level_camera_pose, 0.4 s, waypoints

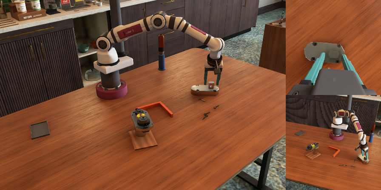R 317 670 1300, 4 95 31, 99 1 -13, 50. Camera 737, -3 49 87, 100 5 0
R579668575504595531599501487050

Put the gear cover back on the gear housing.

R580672576504595531599500487050
